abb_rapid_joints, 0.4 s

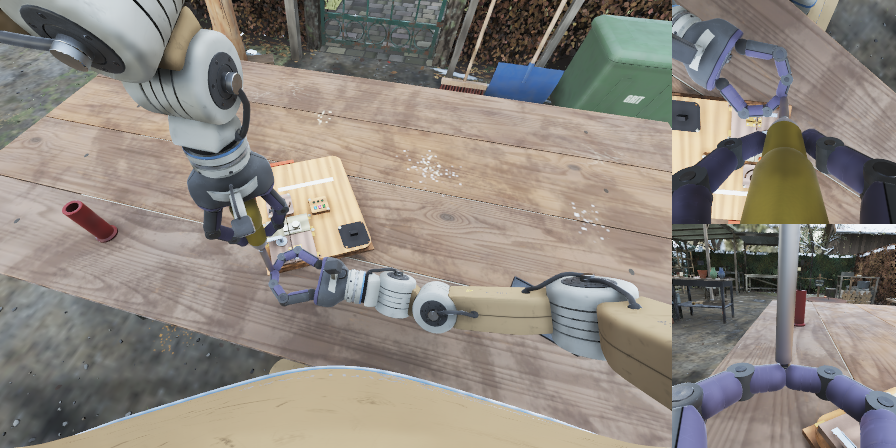R joints 37 17 -97 82 17 17 130, 308 124 99, 20 98 0, 98 -20 0, 0, tips 0 -6 129, 0 7 130. L joints 122 12 -105 118 -68 23 130, 306 119 238, -2 1 -100, -41 91 1, 22, tips 0 20 146, 0 -19 146. Torso joints 501. Base. Head 0 57. Camera 91 0 597, 54 0 -84, 0 -100 0
T_ROB_R: MoveAbsJ [36.9,16.8,-97.3,82.3,17.3,17.1,130.0], vmax, fine, tool0;
T_ROB_R: g_MoveTo 0.0;
T_ROB_R: Set_thumb [0.0,-6.1,129.2];
T_ROB_R: Set_index [0.0,6.8,130.3];
T_ROB_L: MoveAbsJ [122.1,12.4,-105.4,118.1,-68.2,23.4,130.2], vmax, fine, tool0;
T_ROB_L: g_MoveTo 21.8;
T_ROB_L: Set_thumb [0.0,19.6,145.6];
T_ROB_L: Set_index [0.0,-18.8,145.8];
Set_torso [500.8];
Set_base [0.0,0.0,0.0];
Set_head [-0.1,57.0];

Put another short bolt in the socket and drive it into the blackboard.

T_ROB_R: Set_thumb [0.0,-1.5,125.3];
T_ROB_R: Set_index [0.0,0.5,126.5];
T_ROB_L: MoveAbsJ [122.0,12.5,-105.5,117.8,-68.2,23.4,129.6], vmax, fine, tool0;
T_ROB_L: g_MoveTo 7.2;
T_ROB_L: Set_thumb [0.0,-10.1,131.0];
T_ROB_L: Set_index [0.0,24.2,118.7];
